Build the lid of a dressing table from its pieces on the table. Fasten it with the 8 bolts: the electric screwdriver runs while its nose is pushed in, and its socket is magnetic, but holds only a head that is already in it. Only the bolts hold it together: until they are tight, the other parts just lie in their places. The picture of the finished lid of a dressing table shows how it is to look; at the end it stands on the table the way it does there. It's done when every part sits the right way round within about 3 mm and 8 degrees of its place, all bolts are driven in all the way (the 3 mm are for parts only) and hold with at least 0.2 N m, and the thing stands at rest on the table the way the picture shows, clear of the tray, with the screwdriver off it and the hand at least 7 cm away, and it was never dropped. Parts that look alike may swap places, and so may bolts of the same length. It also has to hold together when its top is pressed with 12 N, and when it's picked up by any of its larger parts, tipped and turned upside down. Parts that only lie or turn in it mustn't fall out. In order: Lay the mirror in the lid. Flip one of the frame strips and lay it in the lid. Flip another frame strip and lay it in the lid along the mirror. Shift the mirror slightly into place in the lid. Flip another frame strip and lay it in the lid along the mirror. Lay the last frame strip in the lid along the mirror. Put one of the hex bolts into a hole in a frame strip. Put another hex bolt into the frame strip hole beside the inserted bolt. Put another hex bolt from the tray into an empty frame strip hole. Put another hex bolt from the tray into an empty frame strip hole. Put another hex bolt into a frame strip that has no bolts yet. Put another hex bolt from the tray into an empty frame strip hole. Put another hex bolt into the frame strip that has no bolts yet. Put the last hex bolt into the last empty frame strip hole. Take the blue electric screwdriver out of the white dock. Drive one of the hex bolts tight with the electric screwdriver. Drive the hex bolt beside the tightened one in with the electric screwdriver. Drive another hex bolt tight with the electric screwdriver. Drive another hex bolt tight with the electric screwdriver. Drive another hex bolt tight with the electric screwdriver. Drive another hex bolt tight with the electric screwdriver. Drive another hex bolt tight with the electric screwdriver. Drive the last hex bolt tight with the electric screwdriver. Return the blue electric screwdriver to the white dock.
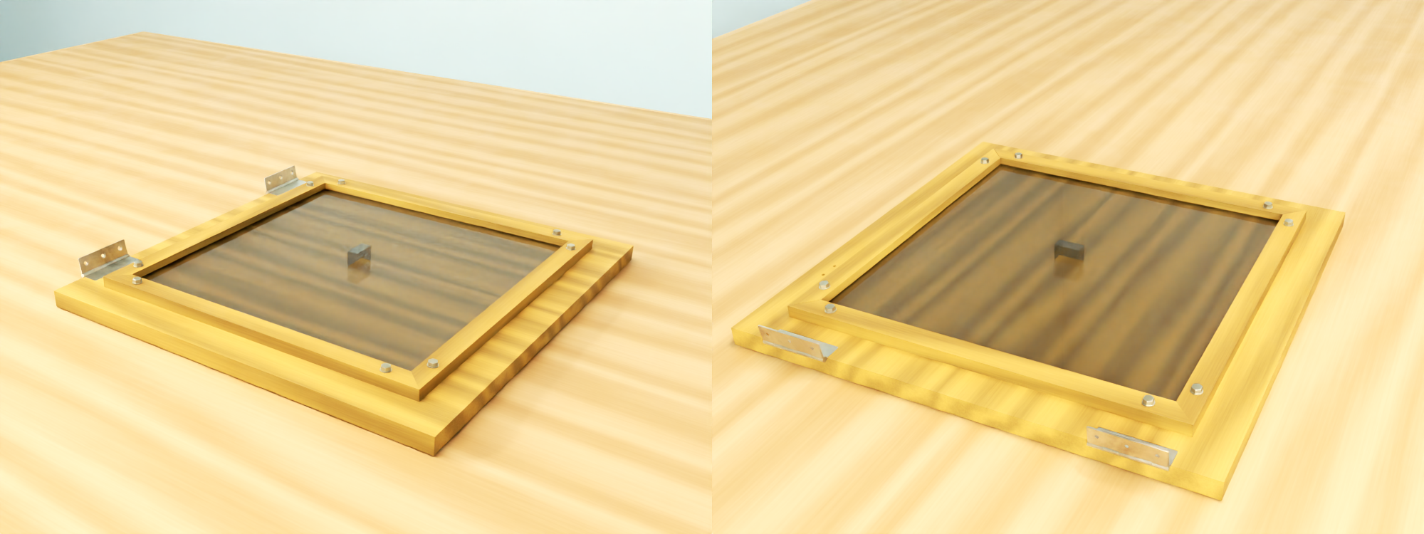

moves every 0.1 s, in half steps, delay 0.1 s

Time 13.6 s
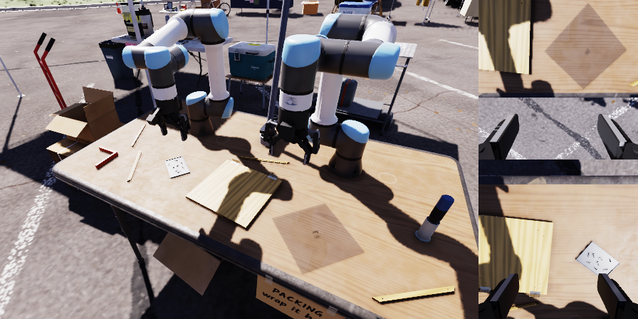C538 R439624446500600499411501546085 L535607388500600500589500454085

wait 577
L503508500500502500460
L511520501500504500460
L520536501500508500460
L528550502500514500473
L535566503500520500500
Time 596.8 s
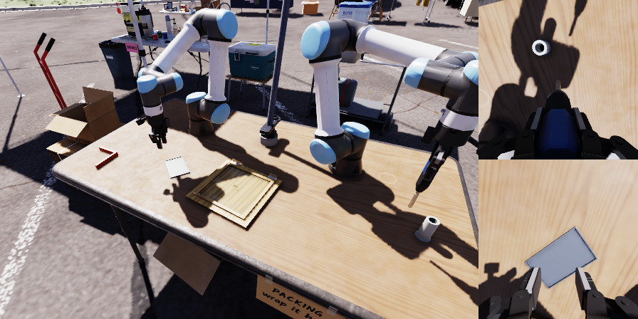C538 R408661492500600500520500598041 L641624389499600499435499424033

L596508484
L570540488
L544574493
L521594497
R500500500 L504598499
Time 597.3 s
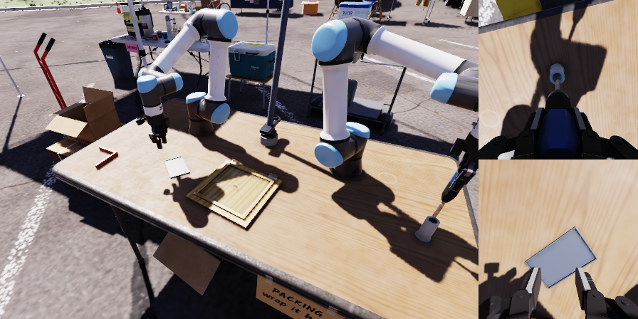C538 R408661492500600500520500598041 L661635386499600500435499424033

L497584500
L496566498
L497548500
L497534500
L499524499
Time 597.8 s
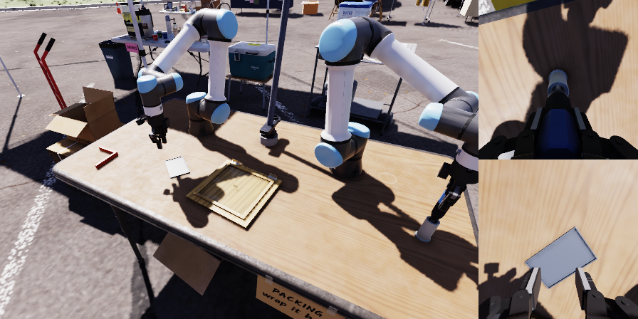C538 R408661492500600500520500598041 L661654386500600499435499424033

L500516500
L500508500
L500504500
hold
hold
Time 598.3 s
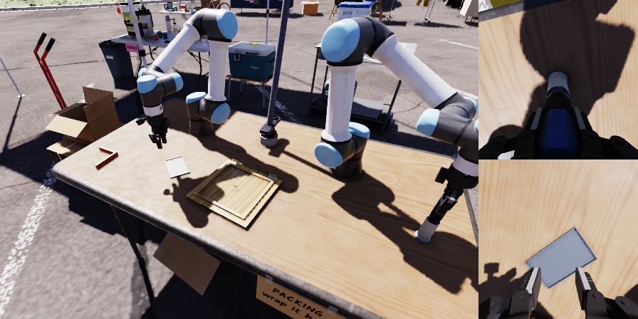C538 R408661492500600500520500598041 L661658386500600499435499424033

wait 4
L500500500500500500522
hold
hold
hold
L500494500
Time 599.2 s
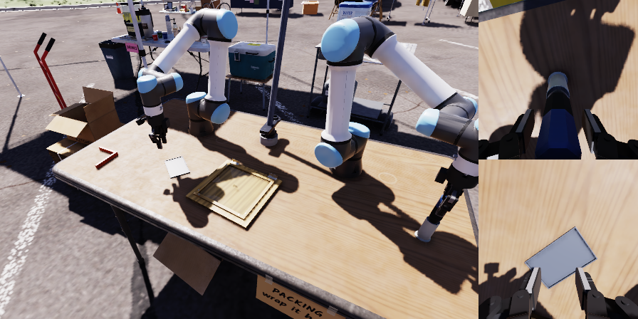C538 R408661492500600500520500598041 L661658386500600499435499424055

L500484500
L499468499
L499456499
L500444500
L500432500
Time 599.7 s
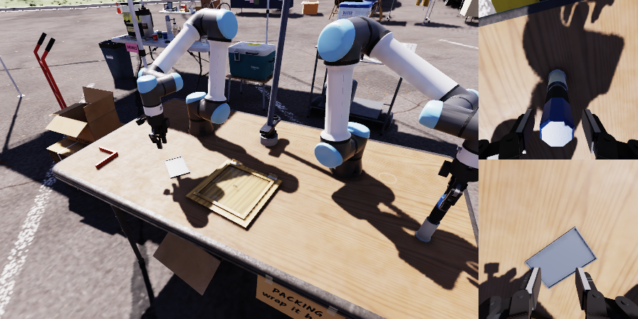C538 R408661492500600500520500598041 L661650386500600499435499424055

L500434500
L500450500
L501470501
L501482501
L500490500
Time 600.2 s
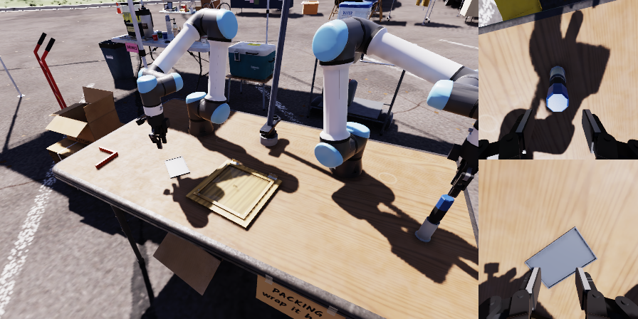C538 R408661492500600500520500598041 L661636386500600499435499424055

hold
hold
hold
hold
hold
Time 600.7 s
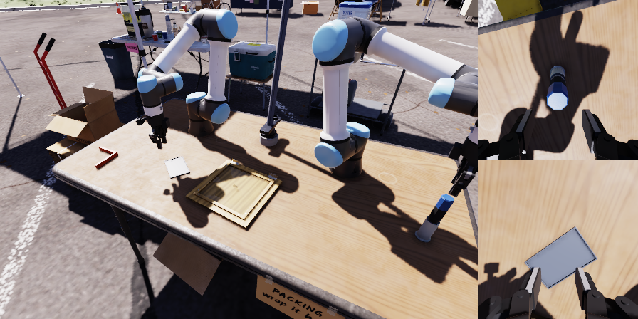C538 R408661492500600500520500598041 L661635386500600499435499424055

hold
hold
hold
hold
hold
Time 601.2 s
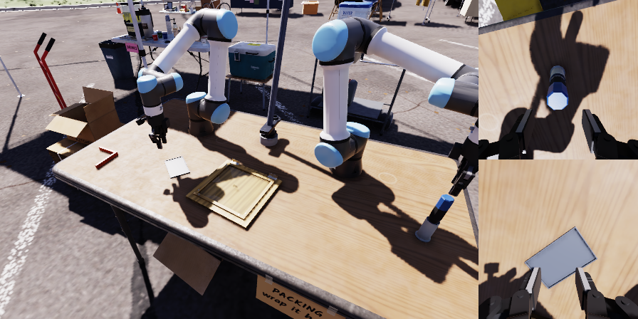C538 R408661492500600500520500598041 L661635386500600499435499424055

done
